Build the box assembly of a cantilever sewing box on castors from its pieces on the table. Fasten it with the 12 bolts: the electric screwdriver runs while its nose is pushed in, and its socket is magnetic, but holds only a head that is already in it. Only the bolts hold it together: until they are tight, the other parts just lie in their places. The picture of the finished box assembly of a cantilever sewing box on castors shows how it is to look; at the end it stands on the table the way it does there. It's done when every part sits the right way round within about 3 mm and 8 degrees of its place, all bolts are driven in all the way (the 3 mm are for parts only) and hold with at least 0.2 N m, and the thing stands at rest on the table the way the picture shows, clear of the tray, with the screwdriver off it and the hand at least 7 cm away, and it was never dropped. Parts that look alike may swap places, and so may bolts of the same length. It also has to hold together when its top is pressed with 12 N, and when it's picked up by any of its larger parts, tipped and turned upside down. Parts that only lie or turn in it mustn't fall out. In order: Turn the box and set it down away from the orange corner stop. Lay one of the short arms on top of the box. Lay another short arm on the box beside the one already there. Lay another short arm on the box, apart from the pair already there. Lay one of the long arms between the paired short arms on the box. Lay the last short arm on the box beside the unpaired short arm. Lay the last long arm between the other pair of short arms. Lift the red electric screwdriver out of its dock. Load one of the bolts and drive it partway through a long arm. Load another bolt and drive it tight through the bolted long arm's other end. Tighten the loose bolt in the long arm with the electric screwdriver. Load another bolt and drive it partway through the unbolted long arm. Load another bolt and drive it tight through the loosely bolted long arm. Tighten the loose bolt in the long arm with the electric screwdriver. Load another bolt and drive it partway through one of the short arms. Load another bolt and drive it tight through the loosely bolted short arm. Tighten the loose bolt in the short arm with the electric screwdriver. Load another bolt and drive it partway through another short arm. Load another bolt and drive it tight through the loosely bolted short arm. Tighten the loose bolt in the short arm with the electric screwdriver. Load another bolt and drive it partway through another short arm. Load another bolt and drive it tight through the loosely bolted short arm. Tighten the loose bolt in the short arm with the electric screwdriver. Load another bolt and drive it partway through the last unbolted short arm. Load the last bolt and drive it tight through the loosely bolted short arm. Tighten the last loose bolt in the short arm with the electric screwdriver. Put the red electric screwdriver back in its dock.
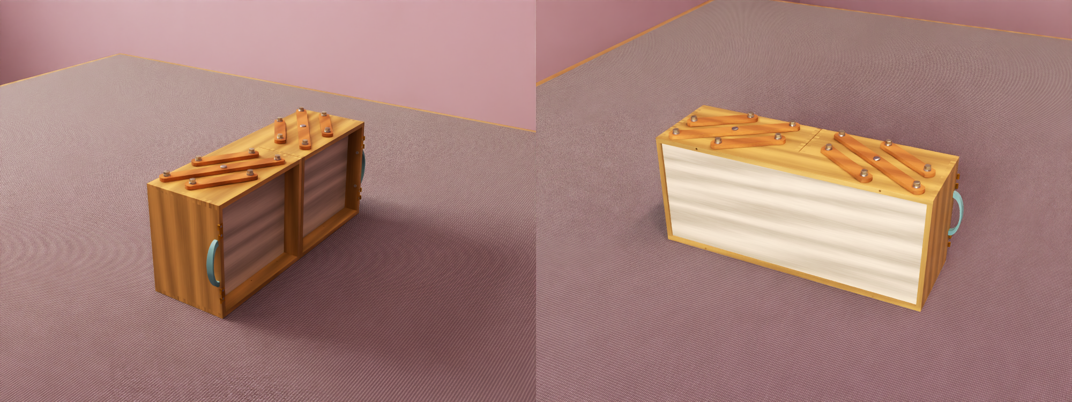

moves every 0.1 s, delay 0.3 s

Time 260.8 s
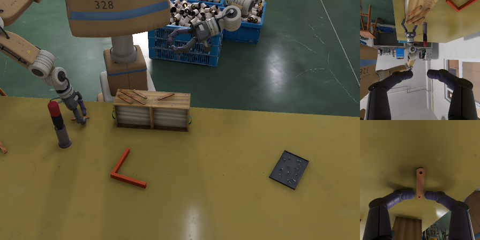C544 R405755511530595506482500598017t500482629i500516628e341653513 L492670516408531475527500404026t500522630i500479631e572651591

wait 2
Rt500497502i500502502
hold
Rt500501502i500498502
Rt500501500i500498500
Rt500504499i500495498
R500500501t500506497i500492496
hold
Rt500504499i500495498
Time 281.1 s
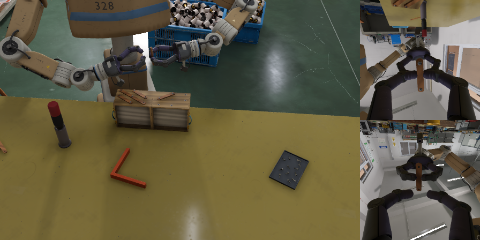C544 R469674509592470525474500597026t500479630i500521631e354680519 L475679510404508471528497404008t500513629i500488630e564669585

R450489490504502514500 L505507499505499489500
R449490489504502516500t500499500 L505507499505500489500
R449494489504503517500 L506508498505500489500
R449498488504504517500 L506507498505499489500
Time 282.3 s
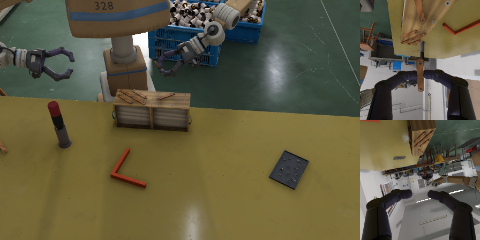C544 R410677493596526509498475597030t500477630i500523631e311650536 L483691507418552476531505405008t500513629i500488630e564654577

R456524489504508516500 L506508499504498489500
R458526488504508516500 L506507500504498489500
R460528489504508517500 L507507499504499490500
R462529490503508517500 L507507499504499490500
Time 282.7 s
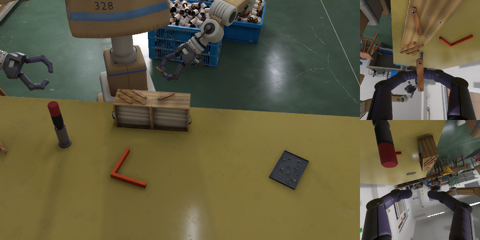C544 R391686488588547501514470594030t500477630i500523631e307645541 L485695506427565478534506406008t500513629i500488630e562649572

R462530491503509516500e503496495 L507508499505499489500
R462532491503509516500 L506508499504498489500
R463533492502510517500 L505508498504498489500
R465535492502510517500 L506510499504498489500
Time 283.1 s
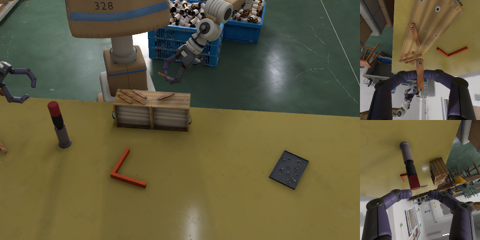C544 R373699482576565494532471590030t500477630i500523631e307644541 L488699506438576482536507407008t500513629i500488630e558645568

R466533491502510516500 L506506498504499489500
R467535492501510515500 L507507499504499489500
R466536493500511515500 L507507499504498489500
R467538494500511515500 L507507500503498489500
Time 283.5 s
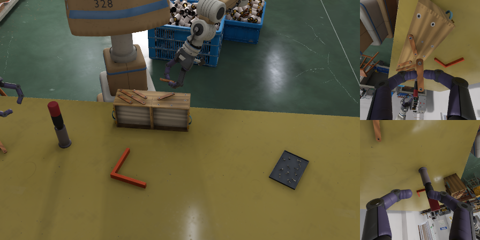C544 R357713478558580487550477584030t500477630i500523631e308644541 L491703505451586486540507409008t500513629i500488630e553640563

R469539493500511515500 L506507500503498489500e482487489
R473540494500511514500e506509491 L506508499503498489500
R478537496499509512500 L507508499504498489500e477485489
R485528496498506509500 L507507498503498489500
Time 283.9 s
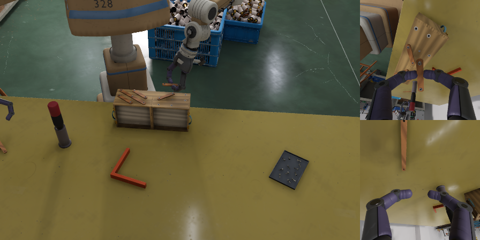C544 R342730474538590481565488575030t500477630i500523631e309646539 L494707504465593490543506410008t500513629i500488630e547637558

R491526500499504506500 L506508499503498489500e473489488
R496518501 L505508499503498489500
R499510501500501501500 L506508499503499489500e471494489
R500504501 L506510500503499490500
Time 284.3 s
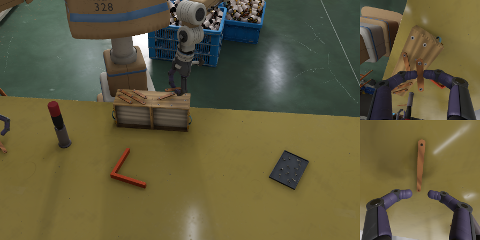C544 R333745471522595477574499567030t500477630i500523631e311650536 L497711503480598494546504412008t500513629i500488630e539631553

L505509499502498491500
L504509500502498493500e478501494
L503508501501499496500
L502506502500500498500
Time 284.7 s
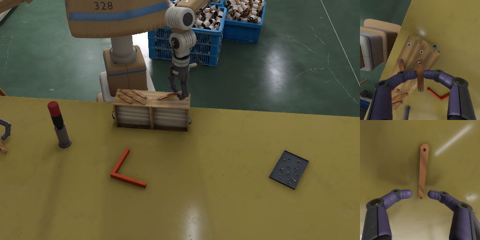C544 R332749471521595477575500566030t500477630i500523631e313652534 L500715502494600499549502413008t500513629i500488630e529629549

L501503502500500499500
L501502502
L500500501
hold
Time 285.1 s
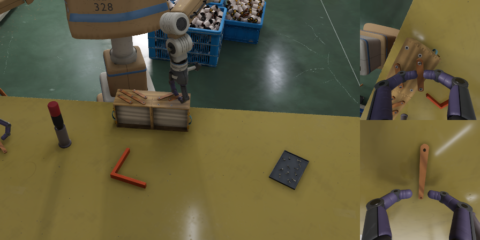C544 R333749471521595477575500566030t500477630i500523631e312653535 L500718501500600500550500413008t500513629i500488630e523629548

hold
hold
hold
hold
hold
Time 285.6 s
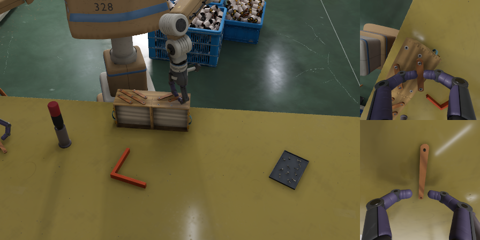C544 R333749471521595477575500566030t500477630i500523631e312653535 L500719501500600501550500413008t500513629i500488630e522630547

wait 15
Lt500498500
hold
Lt500498499
Lt500497499i500505498
hold
Lt500497498
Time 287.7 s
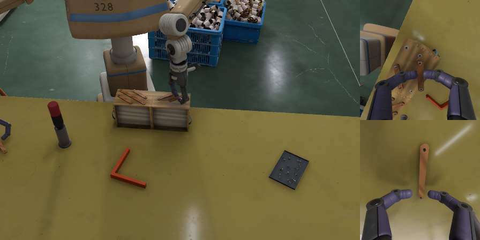C544 R333749471521595477575500566030t500477630i500523631e312653535 L500719501500600501550500413008t500514630i500489629e523630547

hold
hold
hold
hold
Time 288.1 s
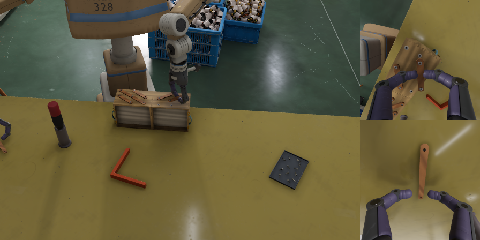C544 R333749471521595477575500566030t500477630i500523631e312653535 L500719501500600501550500413008t500514630i500489630e523630547

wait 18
Lt500496498
hold
hold
hold
hold
hold
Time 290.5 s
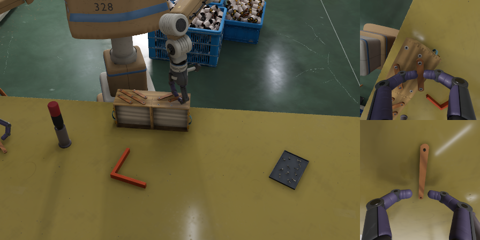C544 R333749471521595477575500566030t500477630i500523631e312653535 L500719501500600501550500413008t500514630i500489630e523630547

hold
hold
hold
hold
hold
hold
hold
hold
hold
hold
hold
hold
hold
Li500504498
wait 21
L501500502
L502501502
L502503502499500501500
L503504503
L503506504499500501500
L502507504
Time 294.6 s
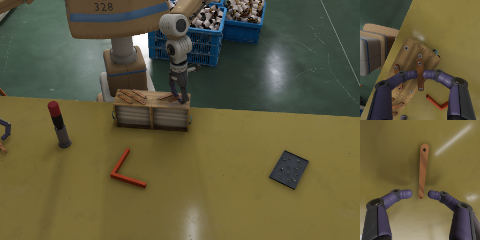C544 R333749471521595477575500566030t500477630i500523631e312653535 L501719501500600501550500413008t500513630i500489630e523630547

L501505503500500501500
L502503501
L502502501
hold
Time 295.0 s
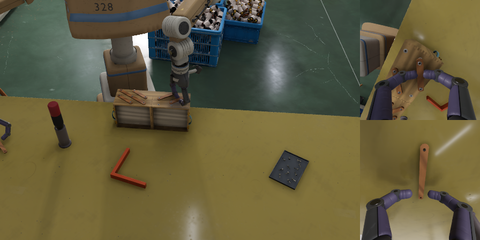C544 R333749471521595477575500566030t500477630i500523631e312653535 L501722502499600500550500413008t500513630i500489630e525632548

hold
Lt500497499i500504499
Lt500499499i500502499
Lt500501500i500499500
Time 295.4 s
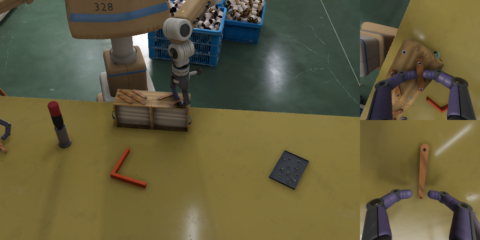C544 R333749471521595477575500566030t500477630i500523631e312653535 L501724502498600500550501413008t500513630i500488630e525633548

Lt500502500i500498500
hold
hold
Lt500502500i500499500
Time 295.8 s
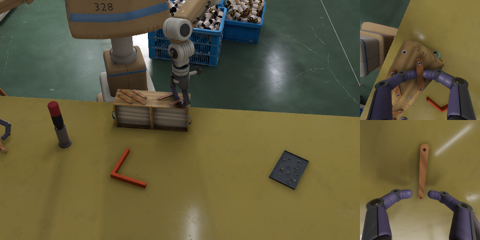C544 R333749471521595477575500566030t500477630i500523631e312653535 L501724502498600500550501413009t500514630i500488630e525633548

Li500498500
Lt500503500i500497500
L501496502t500501500
L500493502t500502500i500498500
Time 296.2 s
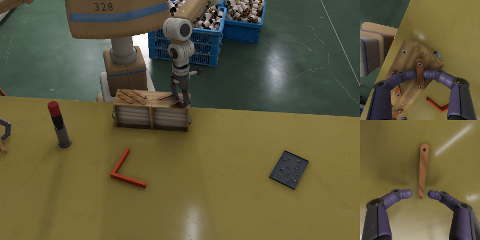C544 R333749471521595477575500566030t500477630i500523631e312653535 L501724502498600500550501413012t500515630i500486630e525633548

L500492502i500498500
L501491502i500498500
L501492501
L501494501
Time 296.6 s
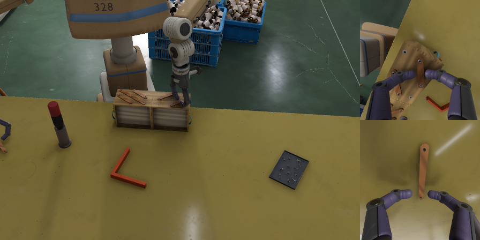C544 R333749471521595477575500566030t500477630i500523631e312653535 L501723502498600500550501413017t500518630i500484630e526632548

hold
hold
hold
hold
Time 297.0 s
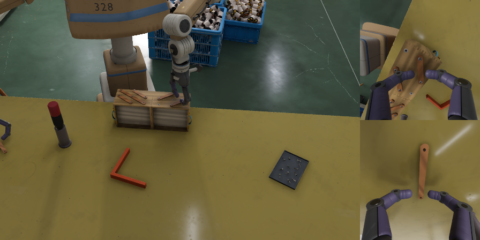C544 R333749471521595477575500566030t500477630i500523631e312653535 L501720502498600500550500413019t500519629i500482630e526631548

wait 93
R501499502t500501500i500499500
R501500502
R502501502i500499499
R502503502t500503499i500496498
R503504502t500504498i500494497
R502505502t500505498i500492497
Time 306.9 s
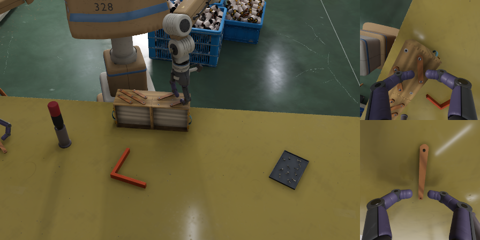C544 R333750471521595477575500566028t500478630i500522631e312653535 L502720502498600500550501413020t500519629i500482630e526630548

R501505502
R500505502t500503499i500495499
R500504502t500498502i500504503
R501502502
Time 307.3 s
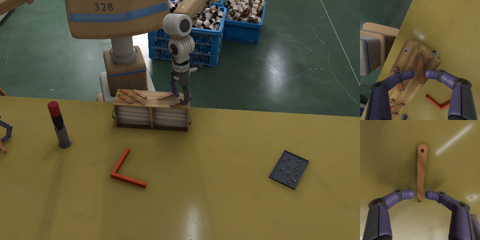C544 R333752472521595477575500566018t500482628i500516628e313654534 L502720502498600500550501413020t500519629i500482630e526630548

hold
hold
hold
hold
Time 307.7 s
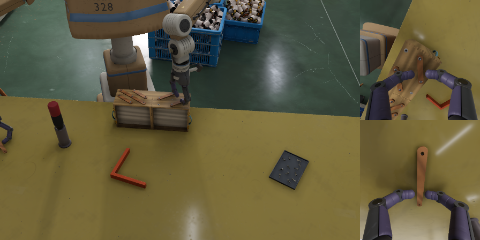C544 R333755472521595477575500566020t500481629i500517630e313655534 L502720502498600500550501413020t500519629i500482630e526630548

hold
Rt500499501
hold
Ri500501501
Rt500498501i500501500
Rt500501500i500498500
R501499501t500503499i500495498
Rt500506498i500492497
R501499501i500492496
Rt500504498
R501499501t500498502i500503503
Rt500497502i500502503
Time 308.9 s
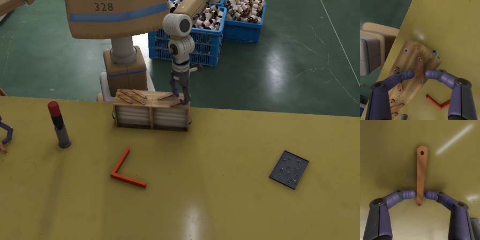C544 R333755472521595477575500566015t500483629i500515629e313655534 L501720502498600500550501413020t500519629i500482630e525630548

R500499502t500499501i500499501
R500500502t500502500i500495499
Rt500503499i500494498
R501499502t500502500i500496499
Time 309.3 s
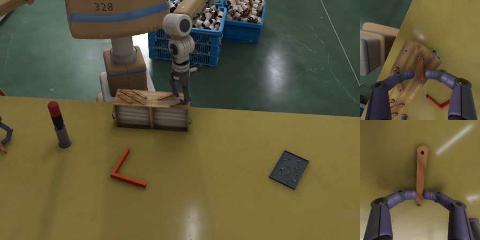C544 R333755472521595477575500566011t500485629i500513629e314655534 L502720502498600500550501413020t500519629i500482630e526630548

Rt500502500
hold
hold
Rt500503500i500496499
